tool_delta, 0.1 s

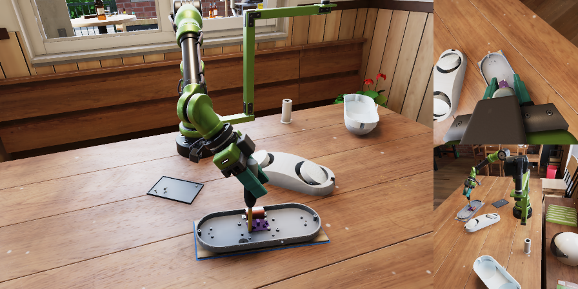R 76 395 522, 60 79 -13, -22 1 -98, 35. Camera 556, -2 49 87, 100 5 0

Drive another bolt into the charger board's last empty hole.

R497500504500500500465
